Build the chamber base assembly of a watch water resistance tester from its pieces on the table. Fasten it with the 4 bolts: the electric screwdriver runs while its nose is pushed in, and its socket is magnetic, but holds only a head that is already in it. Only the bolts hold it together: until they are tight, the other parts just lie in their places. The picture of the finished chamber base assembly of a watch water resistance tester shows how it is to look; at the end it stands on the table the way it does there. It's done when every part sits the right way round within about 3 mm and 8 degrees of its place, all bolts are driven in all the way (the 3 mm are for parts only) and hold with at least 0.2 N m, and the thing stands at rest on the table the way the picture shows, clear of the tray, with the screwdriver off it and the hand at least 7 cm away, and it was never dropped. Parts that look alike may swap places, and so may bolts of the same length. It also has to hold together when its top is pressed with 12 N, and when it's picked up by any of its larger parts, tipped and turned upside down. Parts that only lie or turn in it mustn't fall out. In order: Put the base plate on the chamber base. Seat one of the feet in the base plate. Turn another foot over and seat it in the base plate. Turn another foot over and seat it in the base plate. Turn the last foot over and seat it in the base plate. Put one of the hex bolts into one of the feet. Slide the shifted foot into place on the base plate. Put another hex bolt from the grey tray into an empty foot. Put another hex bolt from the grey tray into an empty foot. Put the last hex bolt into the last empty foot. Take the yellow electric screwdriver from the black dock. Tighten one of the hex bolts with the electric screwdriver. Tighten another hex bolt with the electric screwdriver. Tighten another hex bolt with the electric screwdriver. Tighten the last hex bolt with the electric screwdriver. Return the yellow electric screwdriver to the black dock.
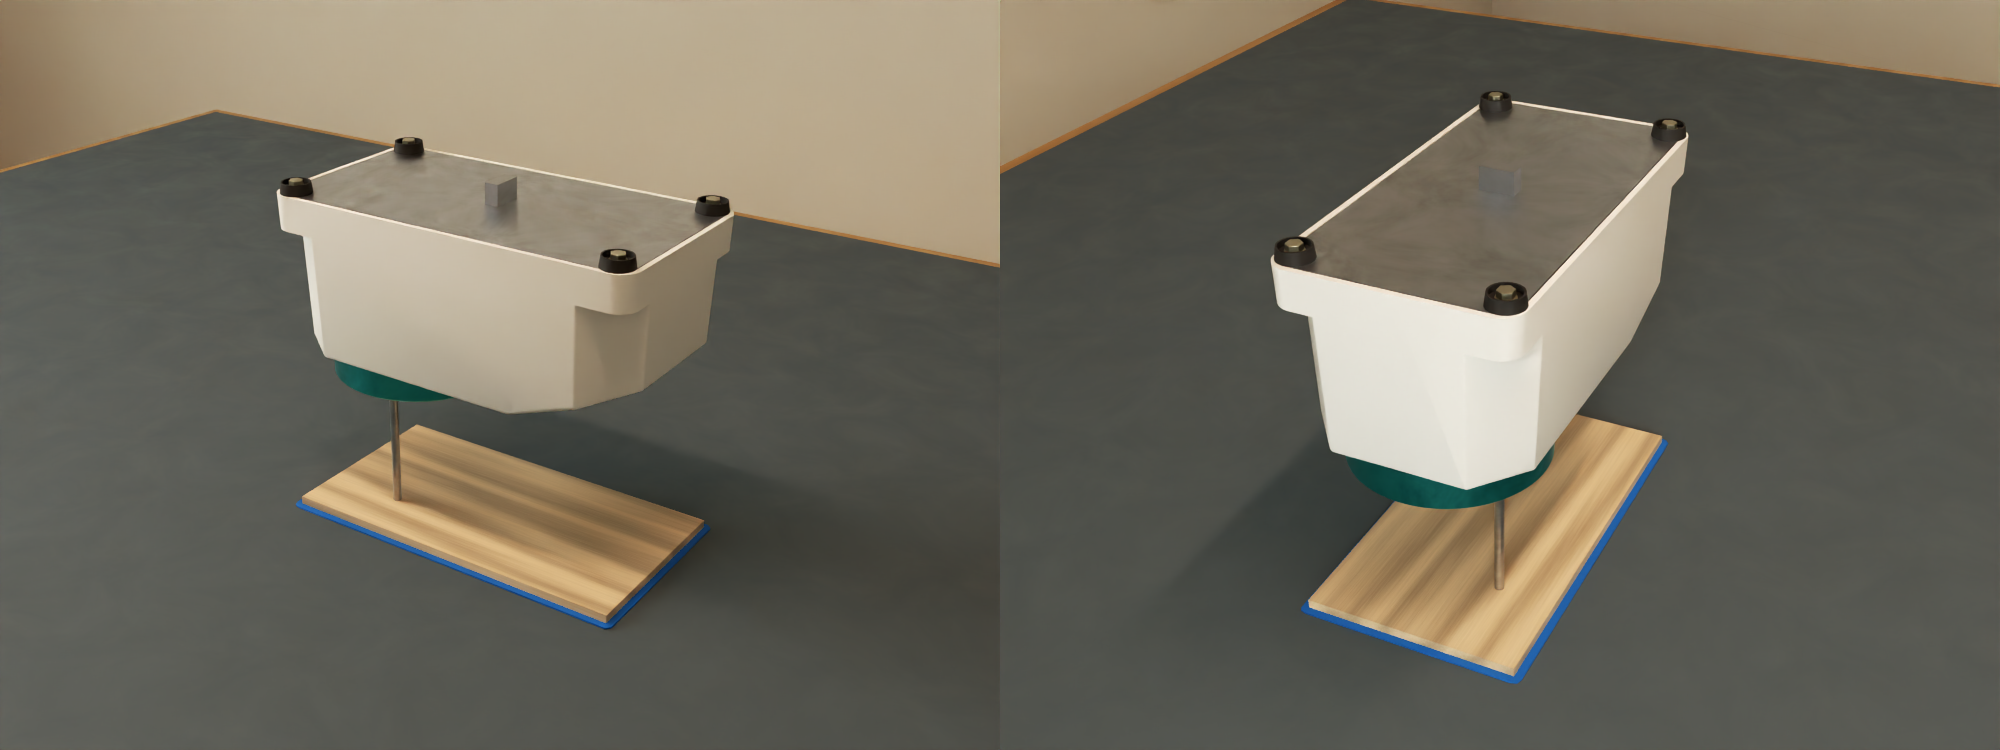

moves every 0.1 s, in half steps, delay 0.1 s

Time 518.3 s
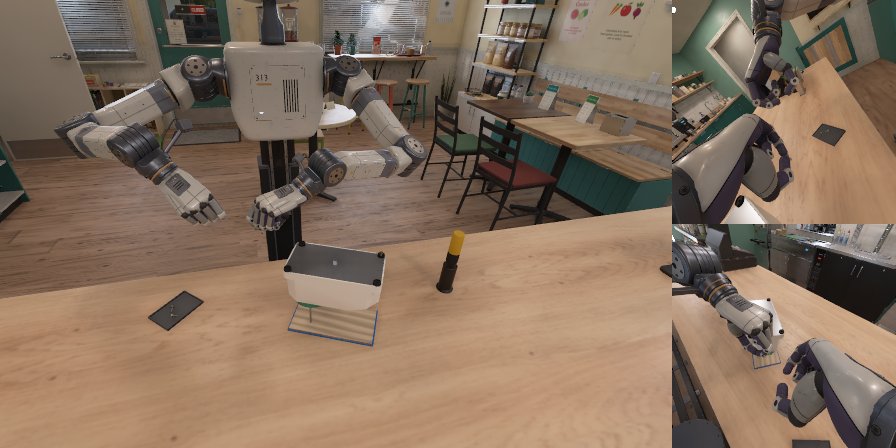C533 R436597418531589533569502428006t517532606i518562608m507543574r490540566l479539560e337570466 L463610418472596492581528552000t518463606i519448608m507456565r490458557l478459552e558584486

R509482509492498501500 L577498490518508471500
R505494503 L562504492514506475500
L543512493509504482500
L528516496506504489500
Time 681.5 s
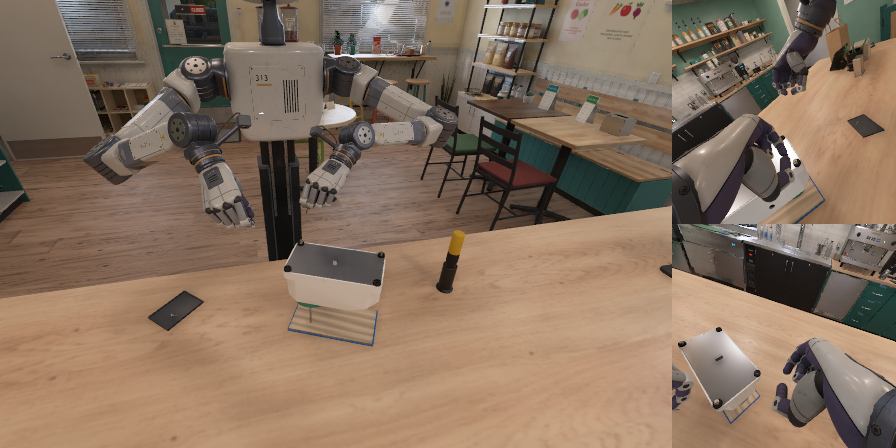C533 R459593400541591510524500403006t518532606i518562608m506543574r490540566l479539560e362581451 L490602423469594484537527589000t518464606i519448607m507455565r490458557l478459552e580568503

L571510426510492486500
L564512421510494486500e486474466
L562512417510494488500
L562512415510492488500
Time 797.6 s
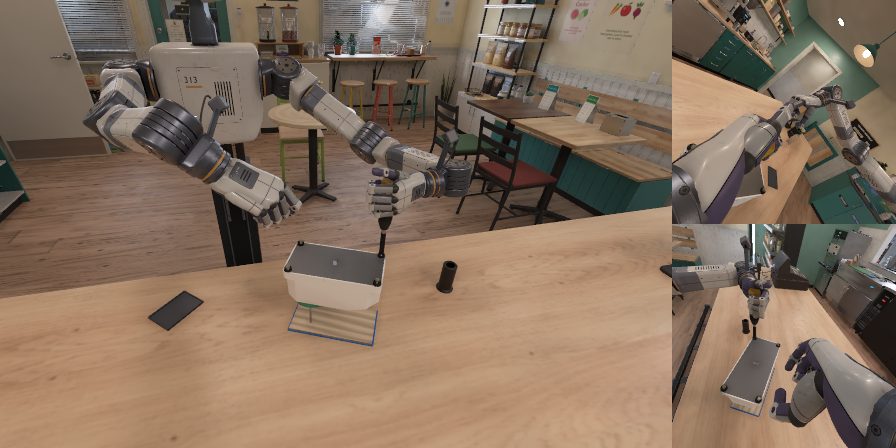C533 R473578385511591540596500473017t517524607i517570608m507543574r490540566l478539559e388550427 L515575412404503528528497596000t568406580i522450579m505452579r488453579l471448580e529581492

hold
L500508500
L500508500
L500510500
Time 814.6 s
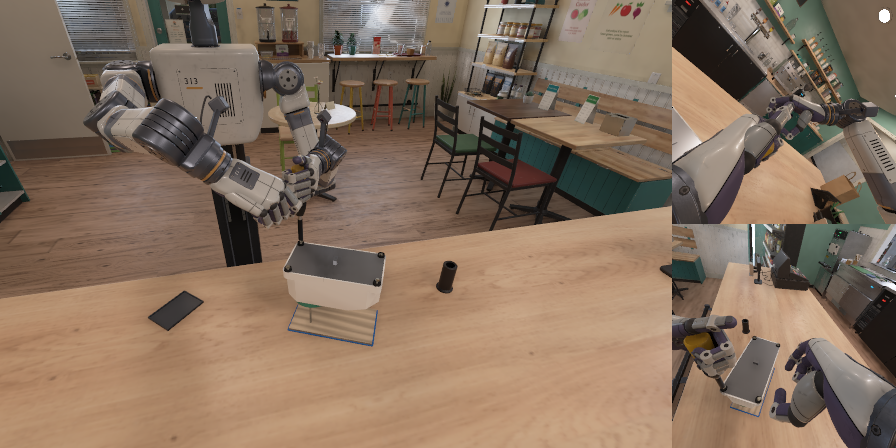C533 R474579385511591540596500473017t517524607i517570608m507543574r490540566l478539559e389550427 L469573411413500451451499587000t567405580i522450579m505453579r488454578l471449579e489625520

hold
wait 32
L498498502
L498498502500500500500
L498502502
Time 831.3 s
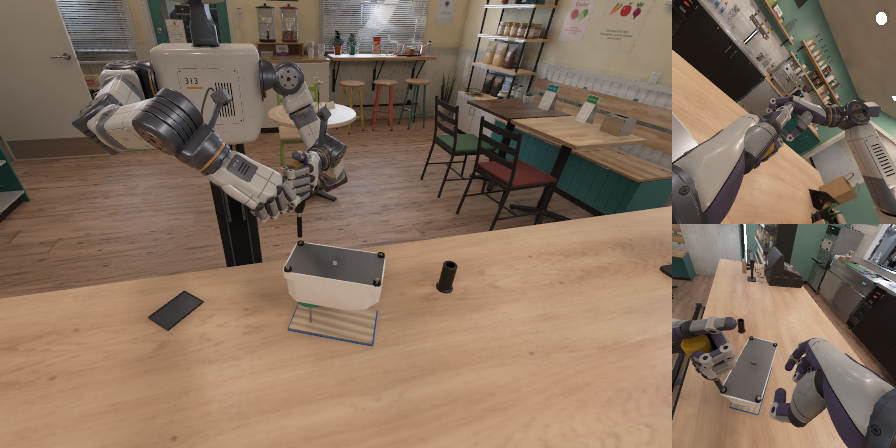C533 R472574386512592536593502463017t517524607i517570608m507543574r490540566l478539559e380550424 L468570411413499451451499587000t567405580i522451579m505453578r488455578l471451579e499621522

R466450542486544514500 Le500500500
R460454553484552517500e418462483
R455474560484558517500
R452488558483560519500
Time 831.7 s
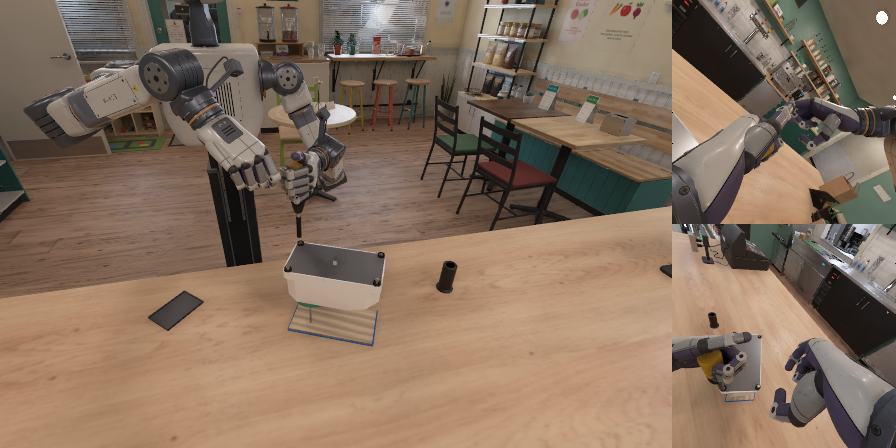C533 R464566395513597520573505432017t517524607i517570608m507543574r490540566l478539559e363544420 L468570411413499451451499587000t567405580i522451579m505453578r488455578l471451579e499621522

R450520558483560521500 L498496498
R456538556483558519500 L497492494500502500500
R465548546486550516500 L495492483500506500500
R475548534490540514500 L493492467502512498500
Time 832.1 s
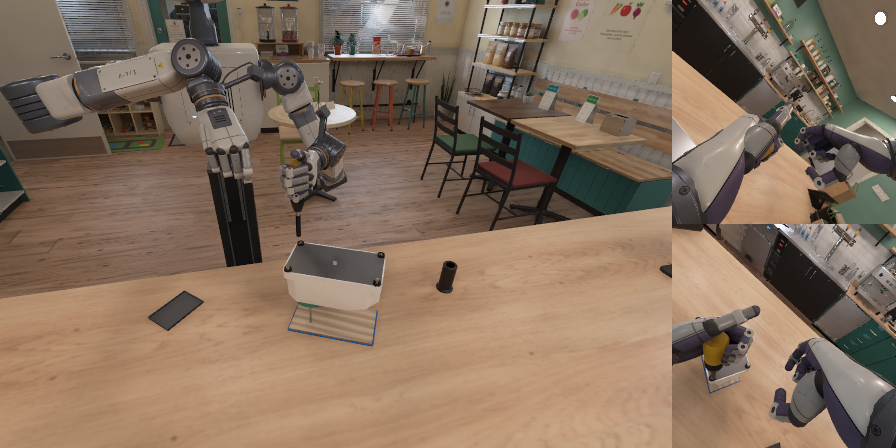C533 R455571405507600505542502409017t517524607i517570608m507543574r490540566l478539559e359540420 L467569410412499452452499588000t567405580i522451579m505453578r488455578l471451579e499621521

R485538523494528511500e521496503 L488494447502518498500
R492528513495518507500 L484494436500522498500e519474428
R495514507497510505500 L483500434500524500500
L484504438500522500500
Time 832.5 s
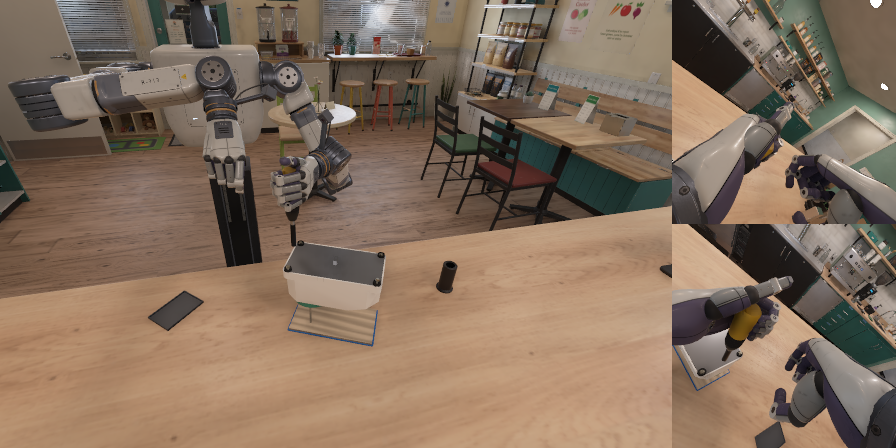C533 R452578409501600499525499403017t517524607i517570608m507543574r490540566l478539559e362539420 L465568399406499465465499594000t567405580i522451579m505453578r488455578l471451579e503617509

L487512454502516498500
L491510469502510498500
L498510486
L499508496
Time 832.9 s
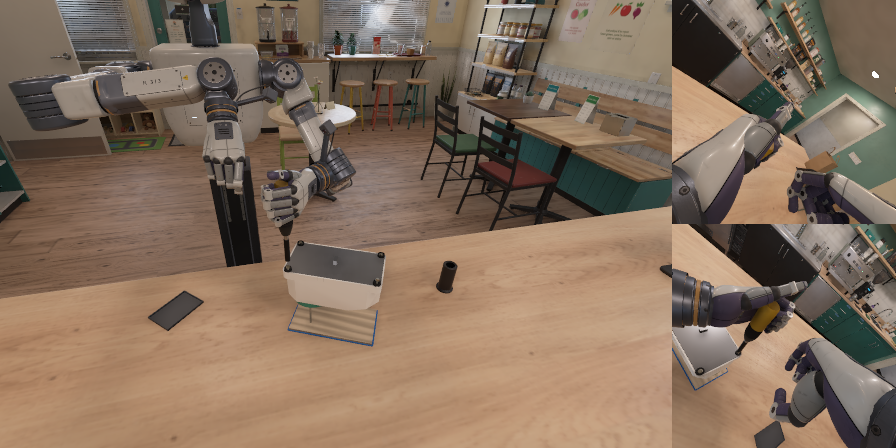C533 R452578409500600499524499403017t517524607i517570608m507543574r490540566l478539559e363539420 L462571390403499475475499597000t567405580i522451579m505453578r488455578l471451579e502613499

hold
L500500502500500498500
hold
hold
hold
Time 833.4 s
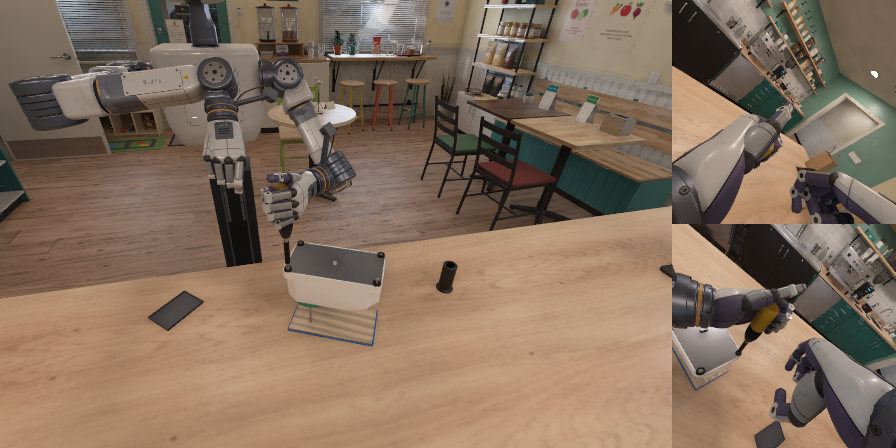C533 R452578409500600499524499403017t517524607i517570608m507543574r490540566l478539559e363539420 L462571390403500476476499597000t567405580i522451579m505453578r488455578l471451579e502613499

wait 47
L496502501500500498500
L494504501497500496500
L494506501
L498504500
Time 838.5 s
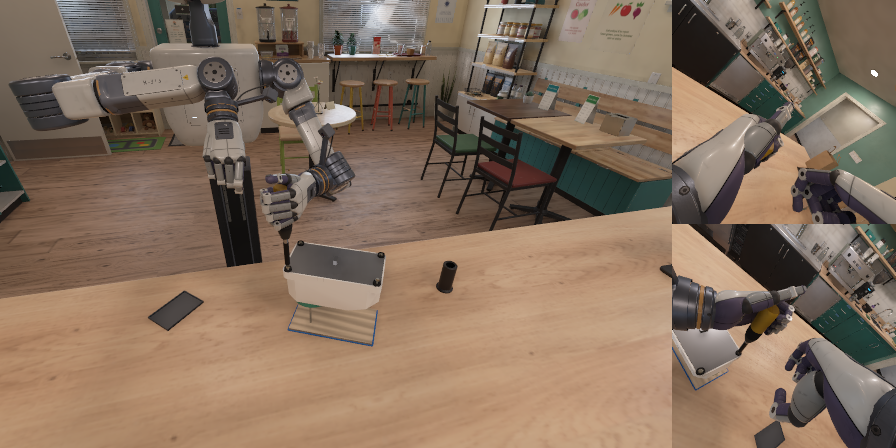C533 R452578409500600499524499403017t517524607i517570608m507543574r490540566l478539559e363539420 L461572390403500475475500597000t567405580i522451579m505453578r488455578l471451579e501613499

L500504500
hold
L500502500
hold
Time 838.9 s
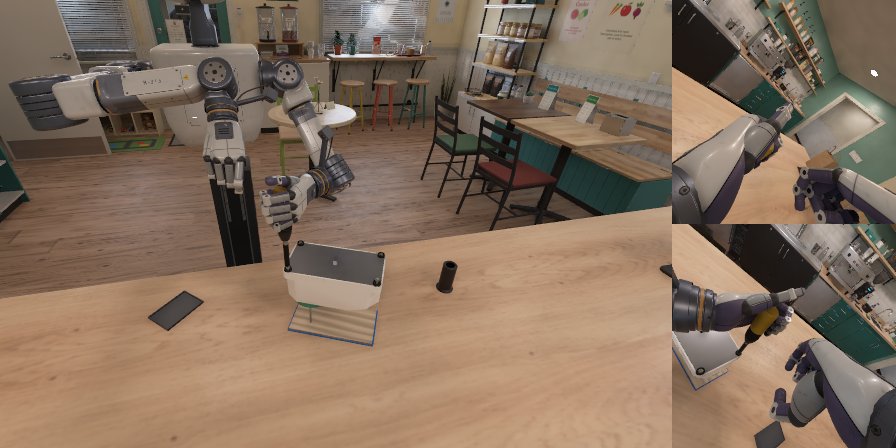C533 R452578409500600499524499403017t517524607i517570608m507543574r490540566l478539559e363539420 L461573390403500475475500597000t567405580i522451579m505453578r488455578l471451578e501614499

L501502496502500500500
L504502489504500501500
L509504482509500505500
L513504478513500506500
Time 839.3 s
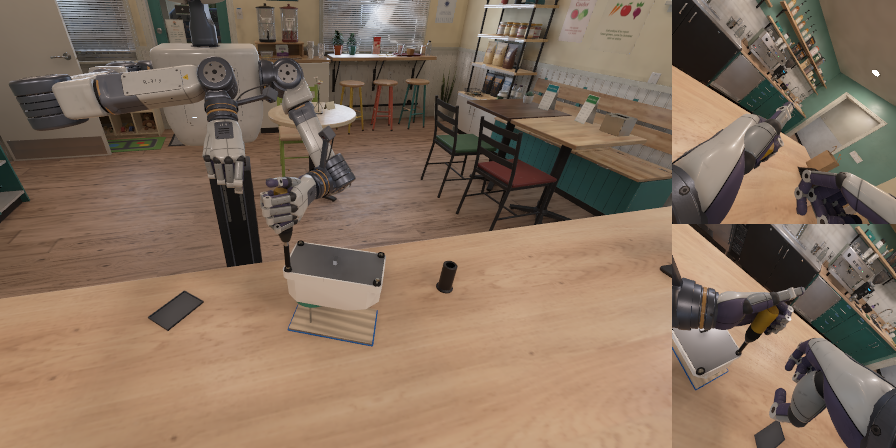C533 R452578409500600499524499403017t517524607i517570608m507543574r490540566l478539559e363539420 L462573389403500475475498597000t567405580i522451579m505453578r488455578l471451578e501613498

L512506476515500508500
L514506475516500510500
L516506475516500510500
L517506479514500512500
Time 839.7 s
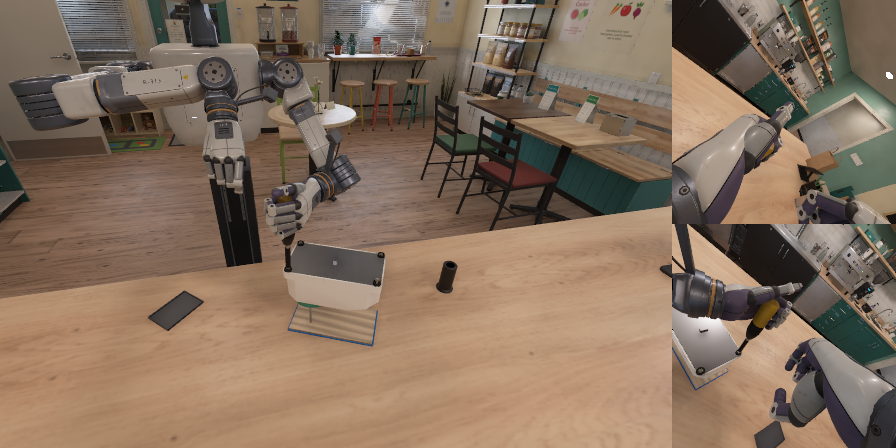C533 R452578409500600499524499403017t517524607i517570608m507543574r490540566l478539559e363539420 L465573383403497476476485596000t567405580i522451579m505453578r488455578l471451578e503609493

L518506487508498513500
L520502499500498514500
L516500510494498511500
L511500517491498507500
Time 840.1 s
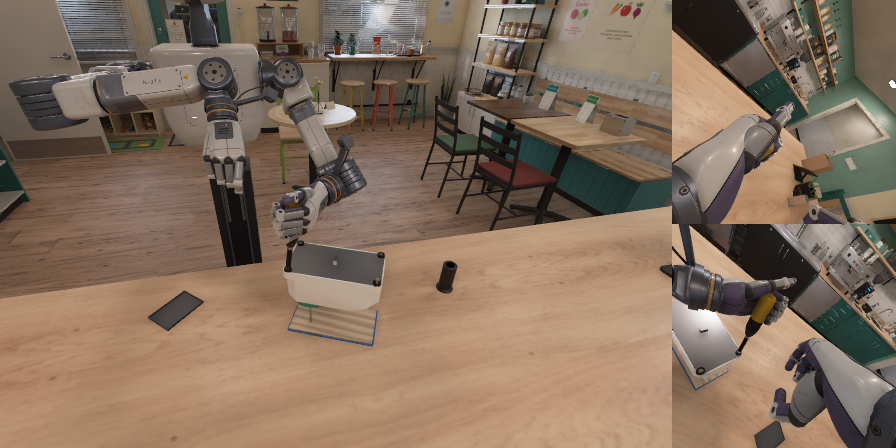C533 R452578409500600499524499403017t517524607i517570608m507543574r490540566l478539559e363539420 L469573383404489475477481595000t567405580i522451579m505453578r488455578l471451578e502610493

L499502518490500502500
L487502518489500496500
L478504518490500489500
L475506518492500485500
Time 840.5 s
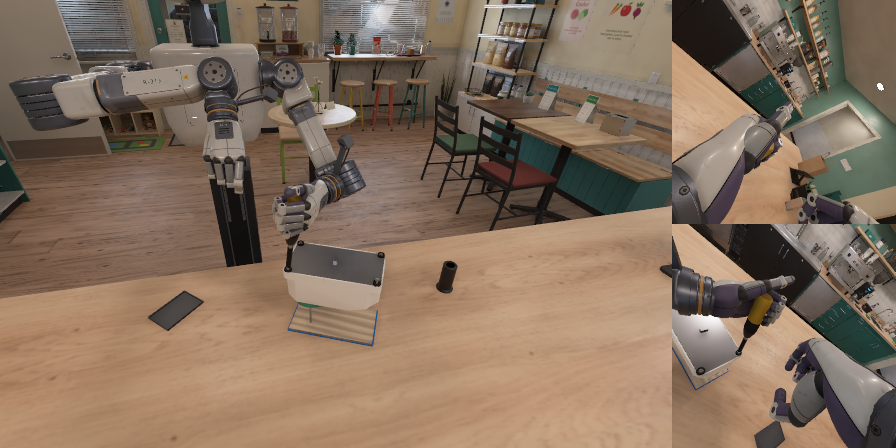C533 R452578409500600499524499403017t517524607i517570608m507543574r490540566l478539559e363539420 L467572386404491475476489597000t567405580i522451579m505453578r488455578l471451578e501612496

L472506517492500485500
L474508516490500487500
L480508515492500489500
L484506513495500493500
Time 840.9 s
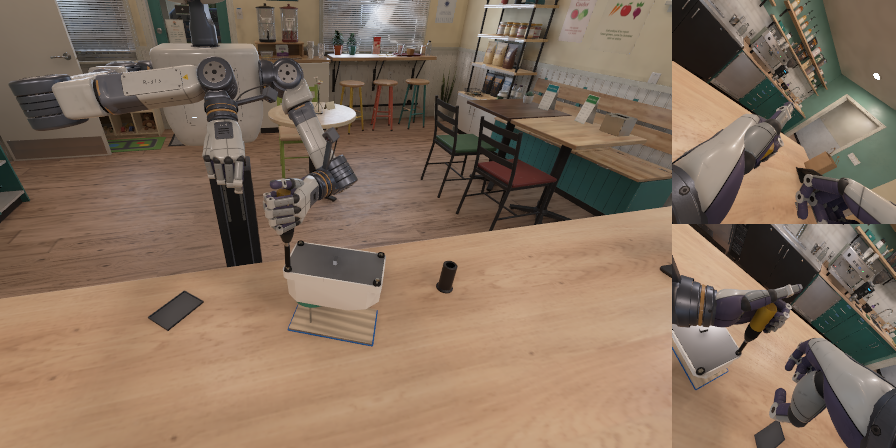C533 R452578409500600499524499403017t517524607i517570608m507543574r490540566l478539559e363539420 L462574390403499475475498597000t567405580i522451579m505453578r488455578l471451578e501613499

L491502507495500497500
hold
hold
hold
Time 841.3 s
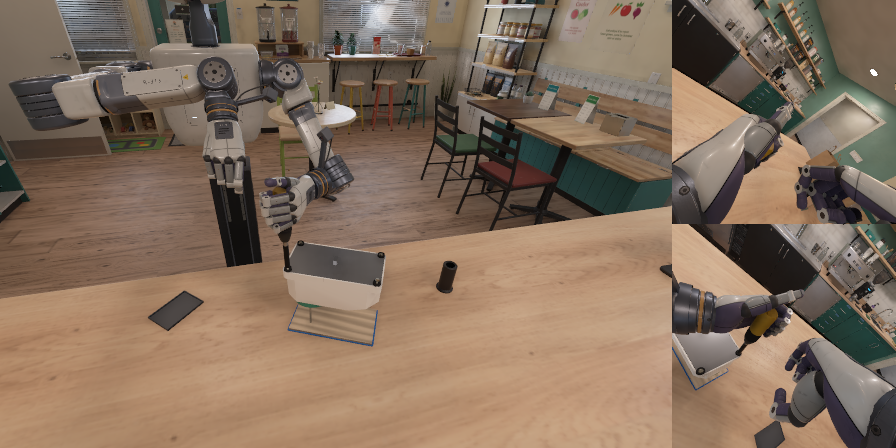C533 R452578409500600499524499403017t517524607i517570608m507543574r490540566l478539559e363539420 L461574391403501475475501597000t567405580i522451579m505453578r488455578l471451578e501614499

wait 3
L500502500
L498506500
L498510498
L498510498
L498508498
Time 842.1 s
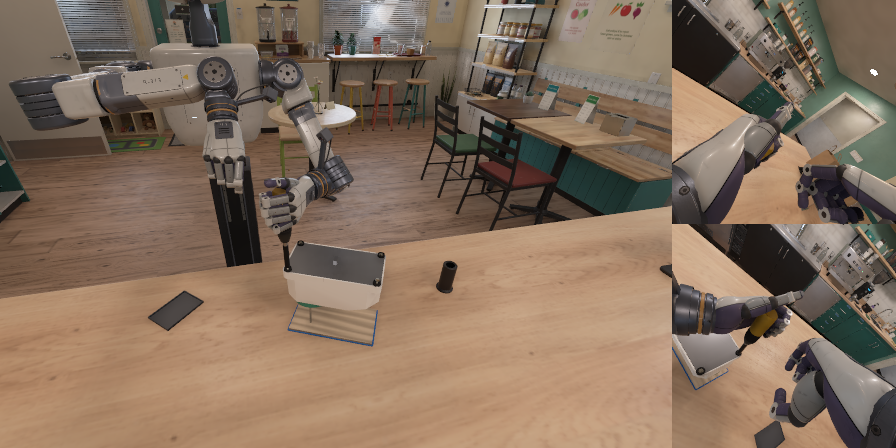C533 R452578409500600499524499403017t517524607i517570608m507543574r490540566l478539559e363539420 L461575391403501475475501597000t567405580i522451579m505453578r488455578l471451578e500614499

L498510498
hold
hold
L498508498
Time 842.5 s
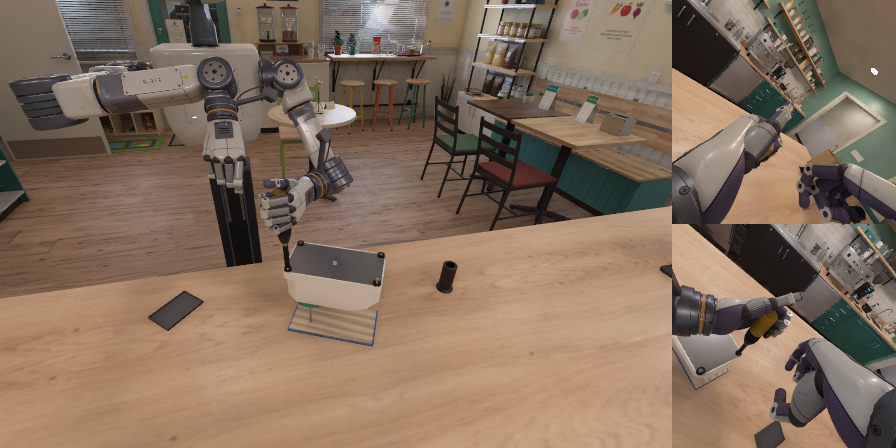C533 R452578409500600499524499403017t517524607i517570608m507543574r490540566l478539559e363539420 L461575391403502475475501597000t567405580i522451579m505453578r488455578l471451578e500614499

L498510498
hold
hold
L500508498
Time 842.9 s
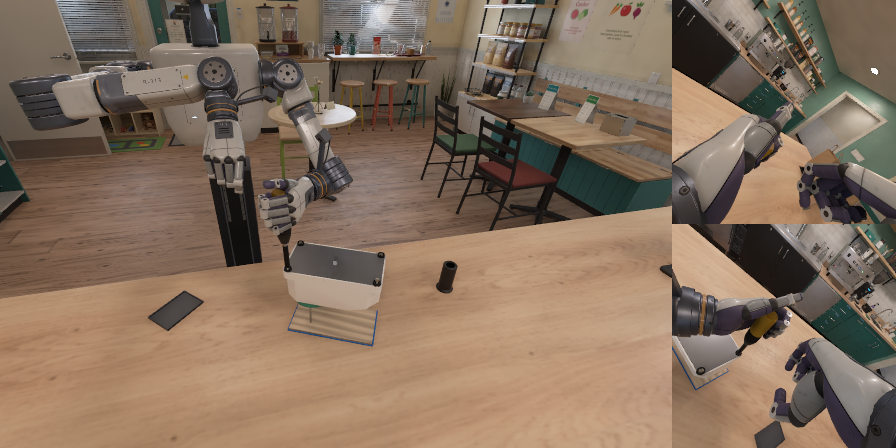C533 R452578409500600499524499403017t517524607i517570608m507543574r490540566l478539559e363539420 L460575391403502475475501597000t567405580i522451579m505453578r488455578l471451578e500614500

L500510498
hold
hold
hold
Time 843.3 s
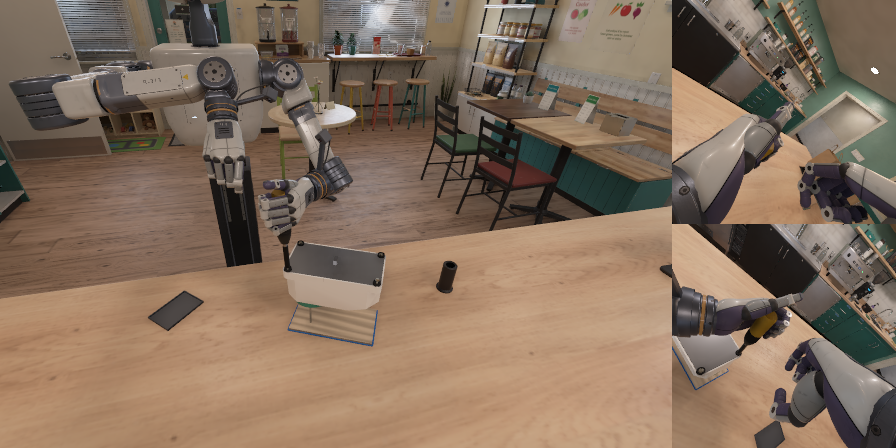C533 R452578409500600499524499403017t517524607i517570608m507543574r490540566l478539559e363539420 L460575391403502475475501597000t567405580i522451579m505453578r488455578l471451578e500614500

hold
L500510498
hold
hold
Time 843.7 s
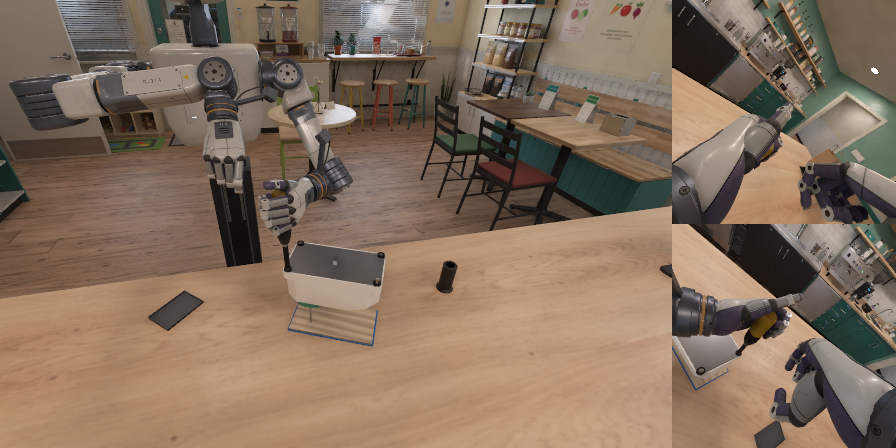C533 R452578409500600499524499403017t517524607i517570608m507543574r490540566l478539559e363539420 L460576391403502475475501597000t567405580i522451579m505453578r488455578l471451578e500614500

hold
L500510498
hold
hold
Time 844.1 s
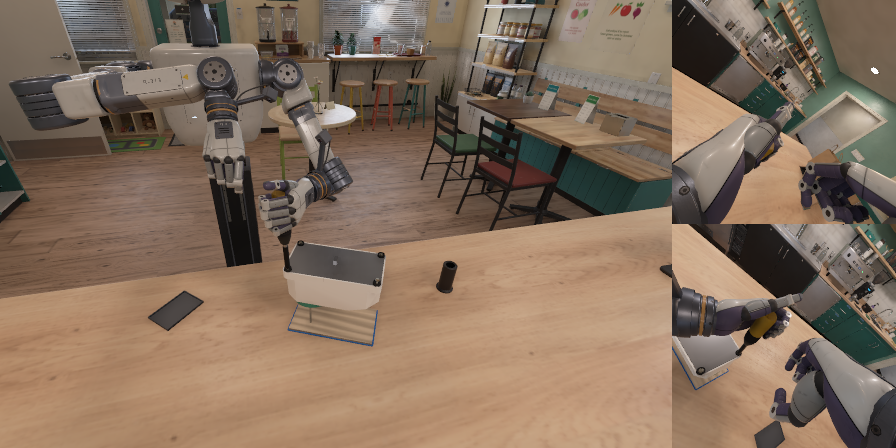C533 R452578409500600499524499403017t517524607i517570608m507543574r490540566l478539559e363539420 L461576391403502475475501597000t567405580i522451579m505453578r488455578l471451578e500614500

hold
L500510498
hold
hold
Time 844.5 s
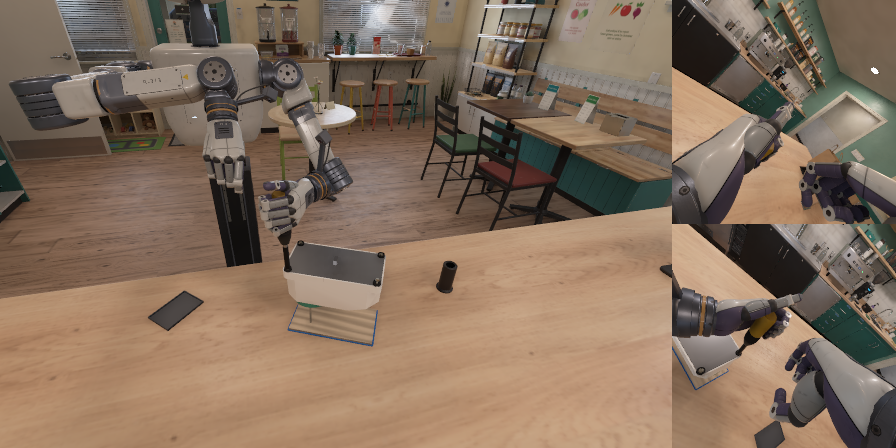C533 R452578409500600499524499403017t517524607i517570608m507543574r490540566l478539559e363539420 L461576391403502475475501597000t567405580i522451579m505453578r488455578l471451578e500614500

L498510498
hold
L500510498
hold
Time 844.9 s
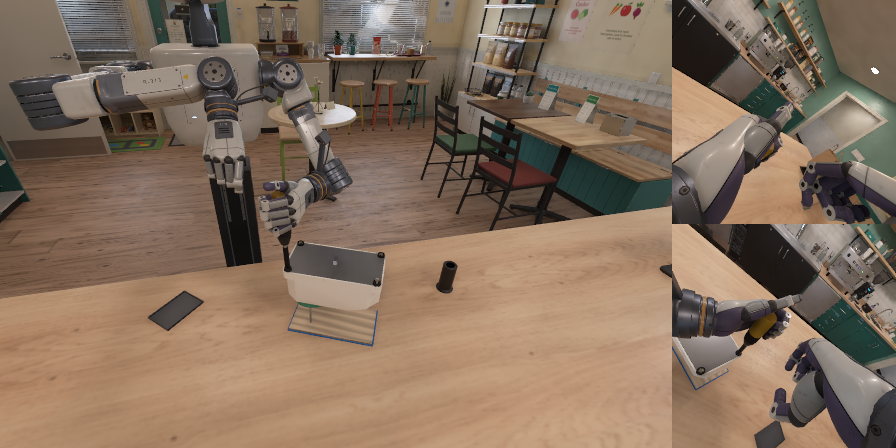C533 R452578409500600499524499403017t517524607i517570608m507543574r490540566l478539559e363539420 L460576391403502475475501597000t567405580i522451579m505453578r488455578l471451578e500614500

L500510498
hold
hold
hold
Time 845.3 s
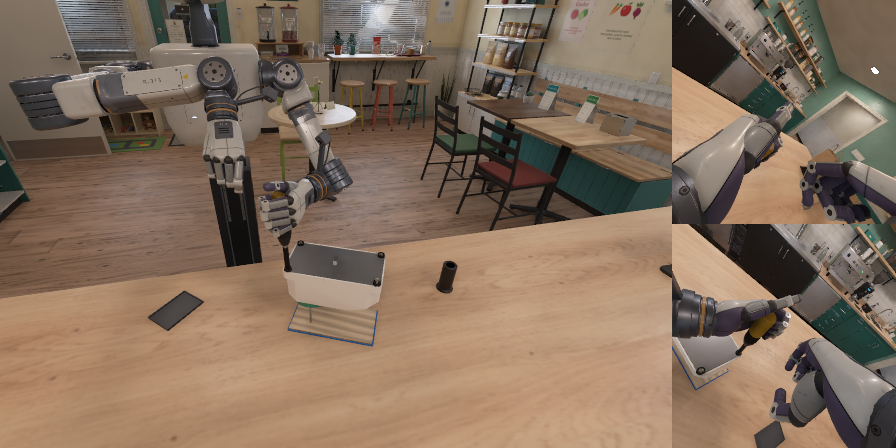C533 R452578409500600499524499403017t517524607i517570608m507543574r490540566l478539559e363539420 L460576391403502475475501597000t567405580i522451579m505453578r488455578l471451578e500614500

hold
hold
hold
hold
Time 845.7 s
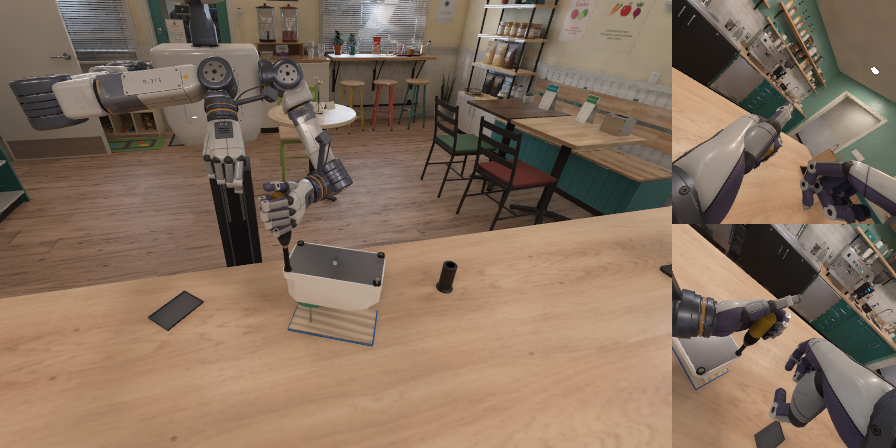C533 R452578409500600499524499403017t517524607i517570608m507543574r490540566l478539559e363539420 L461576390403502475475501597000t567406580i522451579m505453578r488455578l471451578e500615500

Lr500501497
hold
hold
L500510498
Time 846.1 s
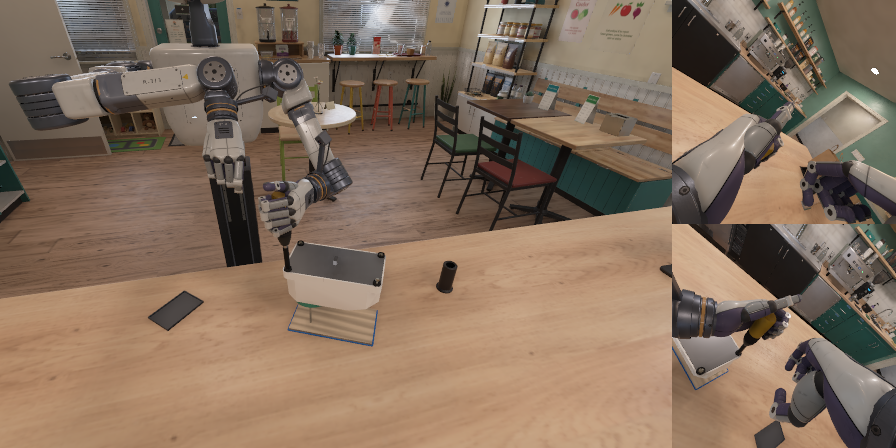C533 R452578409500600499524499403017t517524607i517570608m507543574r490540566l478539559e363539420 L460576390403502475475502597000t567406580i522451579m505453578r488455577l471451578e500615500

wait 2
Le501502506
hold
L500508498
L500504500
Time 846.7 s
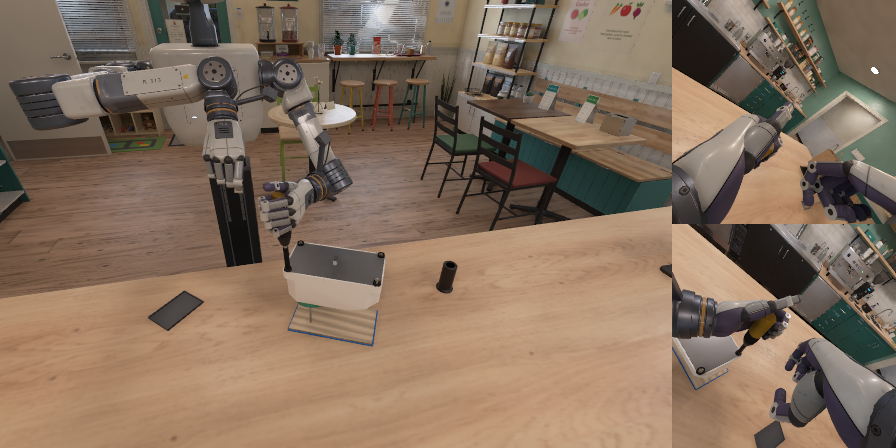C533 R452578409500600499524499403017t517524607i517570608m507543574r490540566l478539559e363539420 L460577391403502475475502597000t567406580i522451579m505453578r488455577l471451578e501614500

L502502500
L502500498
L502496498
L502494500
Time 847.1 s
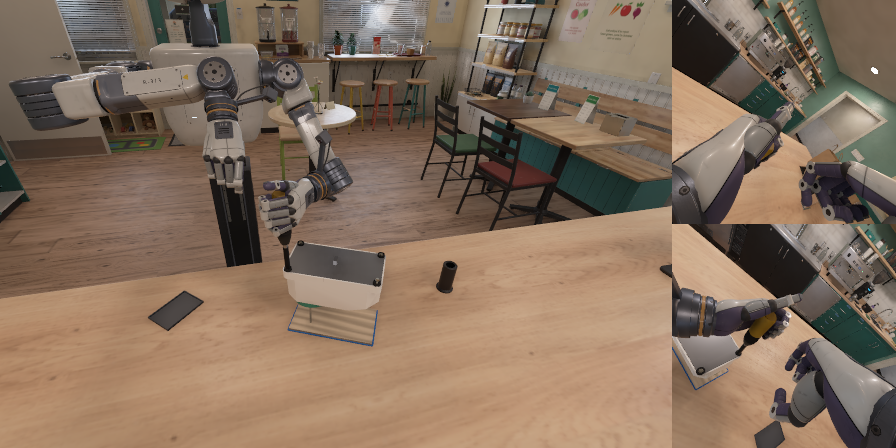C533 R452578409500600499524499403017t517524607i517570608m507543574r490540566l478539559e363539420 L461576390403502475475501597000t567406580i522451579m505453578r488455577l471451578e501614500

L502490500
L500486500500500502500
L498480500
L498480502
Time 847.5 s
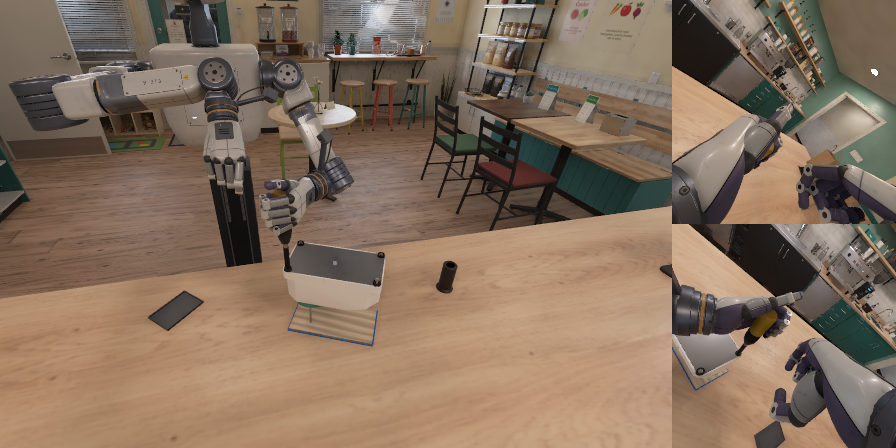C533 R452578409500600499524499403017t517524607i517570608m507543574r490540566l478539559e363539420 L461574390403500476476500597000t567405580i522451579m505454578r488456577l471451578e501613499

L500484502
L502486500
L502490500
hold
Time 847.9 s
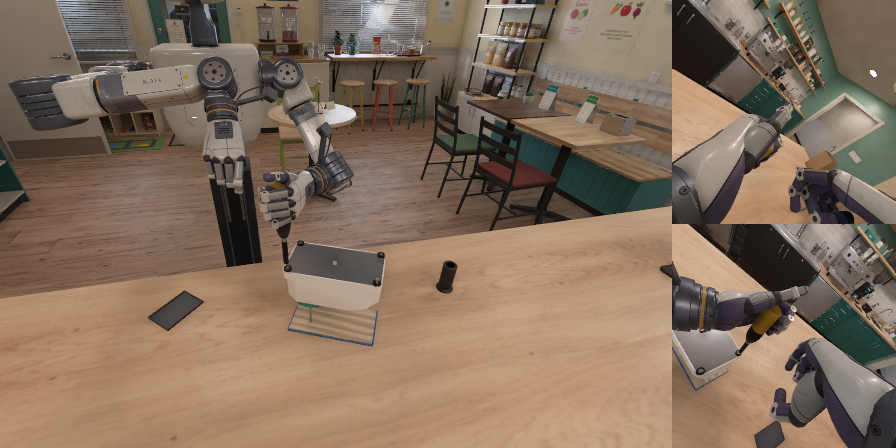C533 R452578409500600499524499403017t517524607i517570608m507543574r490540566l478539559e363539420 L461571390403500476476500597000t567405580i522451579m505454578r488456577l471451578e502613498

hold
hold
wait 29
R502500500
R510500498 L500494500
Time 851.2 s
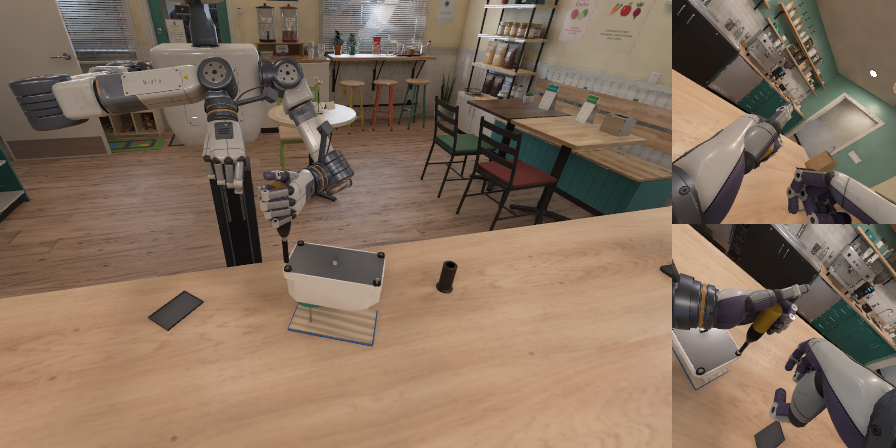C533 R452578409500600499524499403017t517524607i517570608m507543574r490540566l478539559e363539420 L461571390403500475475500597000t567405580i522451579m505454578r488456577l471451578e502612498

R522500497 L504490499
R538500494 L516486498
R553500490 L532482495
R567500487 L549478490
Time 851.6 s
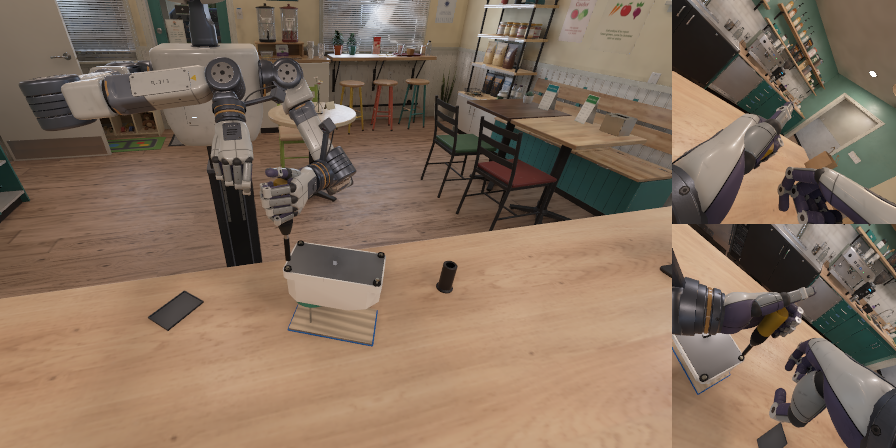C533 R457578408500600499524499403017t517524607i517570608m507543574r490540566l478539559e367539421 L463568390403500475475500597000t567405580i522451579m505454578r488456577l471451578e503612498

R573500487500500500500 L565476486
R567502487 L582478483
R555502489e551484518 L594482481
R539500492 L600492478
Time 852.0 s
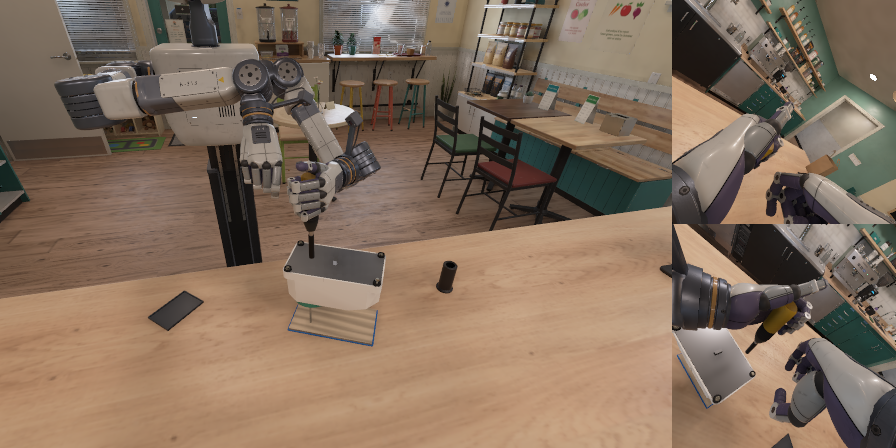C533 R472579405500600500524500403017t517524607i517570608m507543574r490540566l478539559e381539424 L478564387403500476476500597000t567405580i522451579m505454578r488456577l471451578e508607494

R526498496e522480511 L600500478500500498500
R512500498 L596510479
L586516482
L571522485
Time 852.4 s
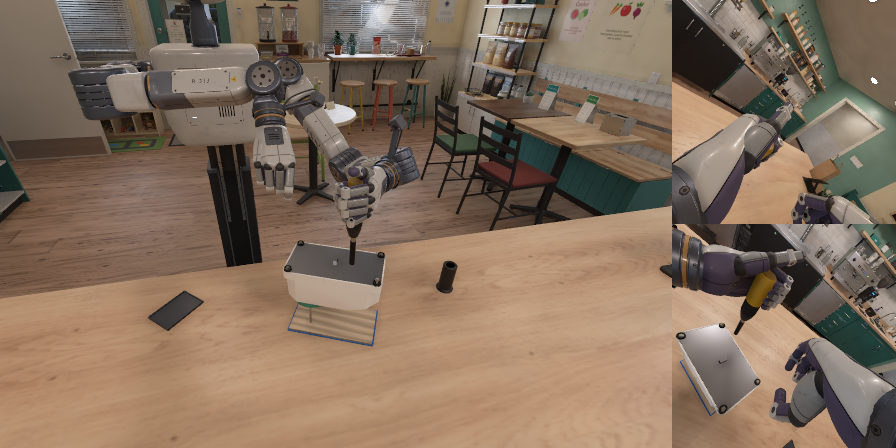C533 R476579404500600500524500403017t517524607i517570608m507543574r490540566l478539559e386535426 L499565382403500476476501597000t567405580i522451579m505454578r488456577l471451578e512600490

L557522487
L537522492
L522518497
L508512499
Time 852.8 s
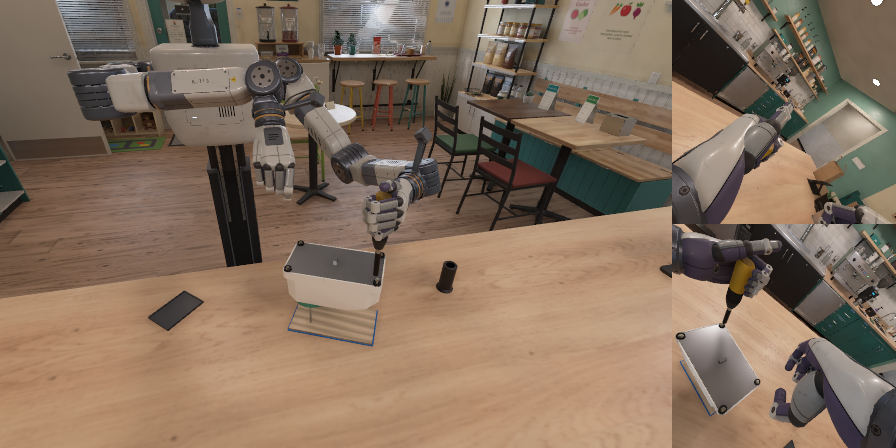C533 R476579404500600500524499403017t517524607i517570608m507543574r490540566l478539559e386535426 L510570380403500476476501597000t567405580i522451579m505454578r488456577l471451578e514595486

L502506500
L498502500
hold
hold
hold
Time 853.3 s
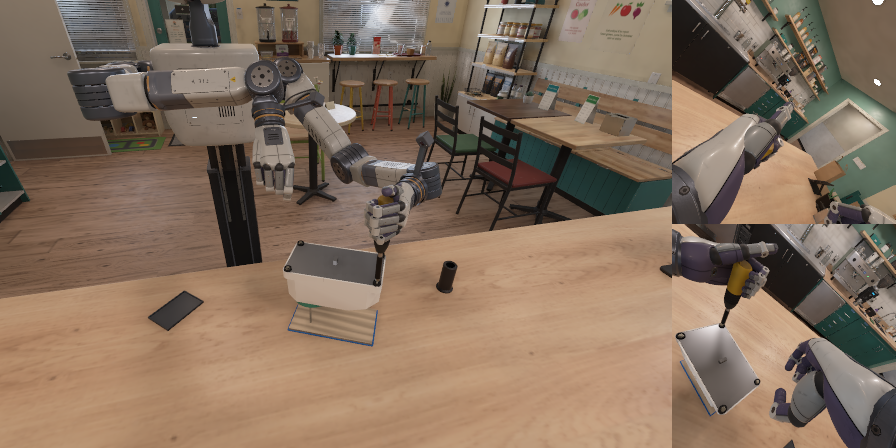C533 R476579404500600500524499403017t517524607i517570608m507543574r490540566l478539559e386535426 L510571380403500476476501597000t567405580i522451579m505454578r488456577l471451578e514595486

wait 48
L500500502
L501504504
L501506504
L500504502498500498500
L500502500
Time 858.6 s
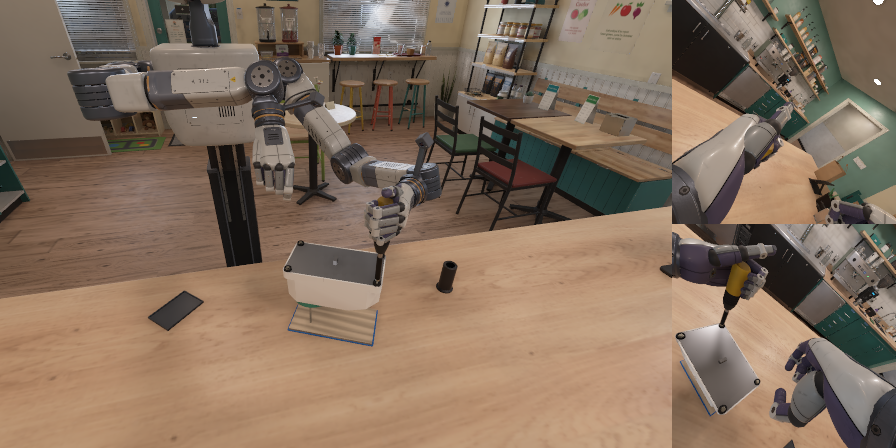C533 R476579404500600500524499403017t517524607i517570608m507543574r490540566l478539559e386535426 L510572380403500476476501597000t567405580i522451579m505454578r488456577l471451578e514595486

hold
L498500500
L498502502
L503502504500500500500
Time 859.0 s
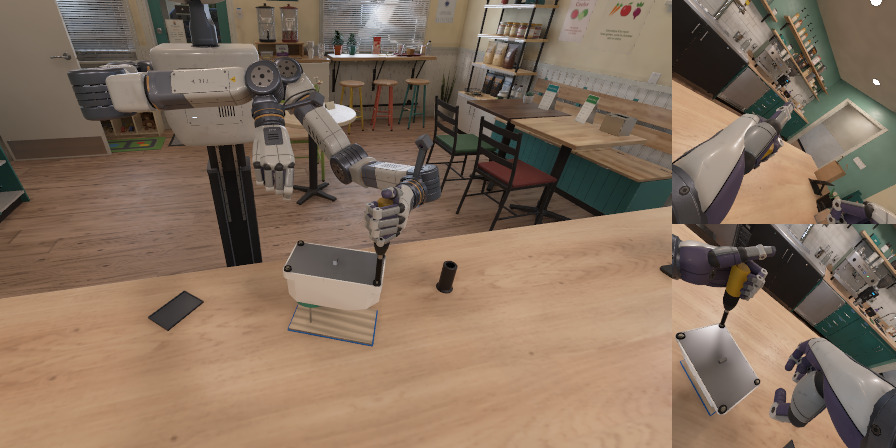C533 R476579404500600499524499403017t517524607i517570608m507543574r490540566l478539559e386535426 L510573380403500476476502597000t567405580i522451579m505454578r488456577l471451578e514595486

L507502507499500504500
L514500510495500507500
L517500516491500509500
L521500517488500512500
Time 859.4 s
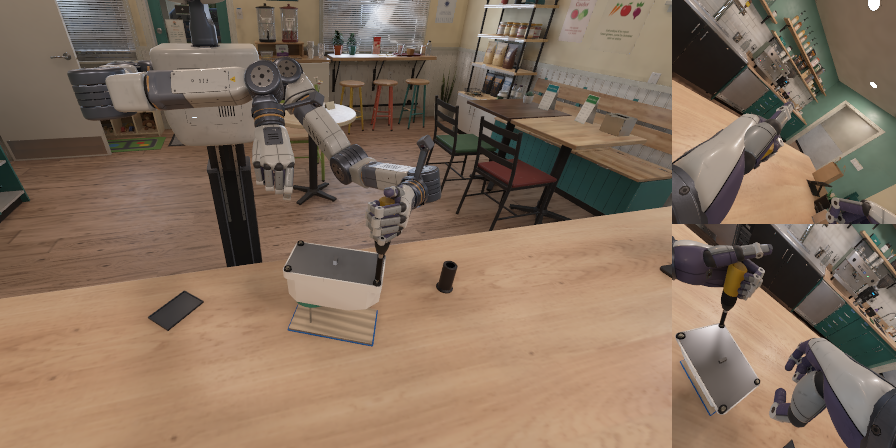C533 R476579404500600499524499403017t517524607i517570608m507543574r490540566l478539559e386535426 L511573382403497475475503597000t567405580i522451579m505454578r488456577l471451578e514596487

L521498519488500514500
L519498519488500514500
L518500522488500512500
L509502521487500506500
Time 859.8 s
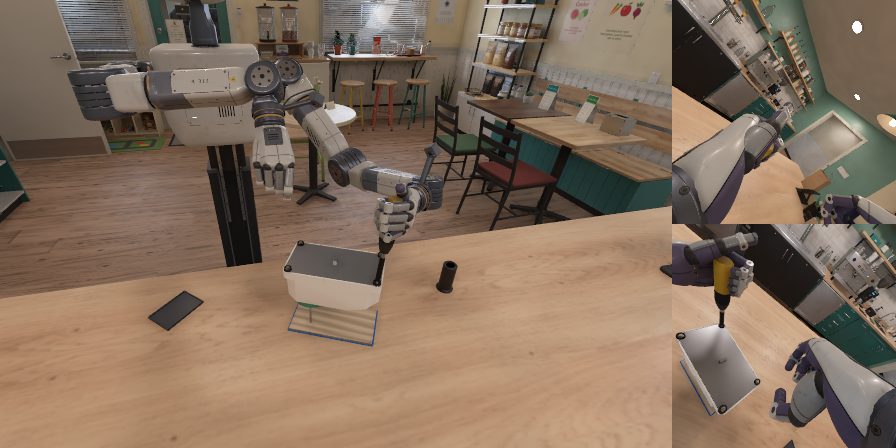C533 R476579404500600500524499403017t517524607i517570608m507543574r490540566l478539559e386535426 L516572385404486476474509596000t567405580i522451579m505454578r488456577l471451578e512599488

L499504518488500498500
L488504512491500493500
R500500500 L481504505496500490500
L481504495502500489500m500500496
